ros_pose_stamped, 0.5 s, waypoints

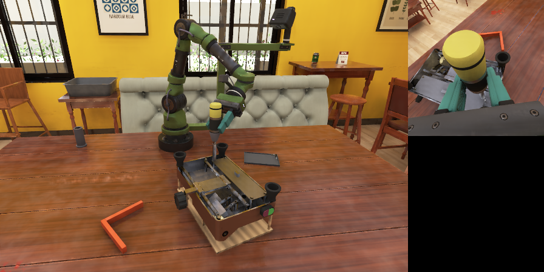R 354 128 234, 59 -58 -56, -71 -71 -1, 37. Camera 1075 -6 535, -90 12 -42, 13 99 1
pose: {position: {x: 0.3543, y: 0.1276, z: 0.2345}, orientation: {x: 0.815, y: -0.340, z: 0.436, w: 0.175}}
gripper: {position: 0.0368}

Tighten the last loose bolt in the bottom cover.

pose: {position: {x: 0.3540, y: 0.1266, z: 0.2301}, orientation: {x: 0.816, y: -0.341, z: 0.432, w: 0.177}}
gripper: {position: 0.0276}
